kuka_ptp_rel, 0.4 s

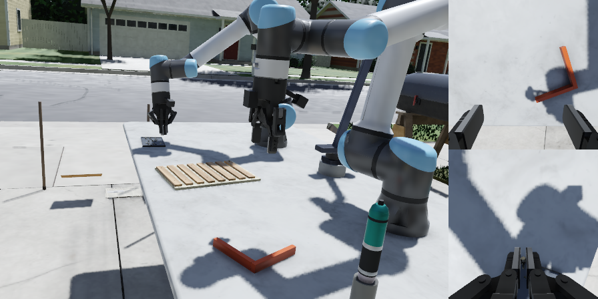R joints -16 16 113 121 77 56, 582 -371 85, -7 25 -97, 95 30 1, 6. L joints -16 -11 117 106 90 -15, 480 399 231, 0 0 -100, -1 100 0, 85. Camera 846 1185 443, -31 -91 -26, -95 31 7

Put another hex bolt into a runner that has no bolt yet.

R: PTP_REL {A1 3.56, A2 0.67, A3 -2.18, A4 -17.92, A5 -8.39, A6 -11.11}
R: GRIP(0.1)
L: GRIP(85.4)
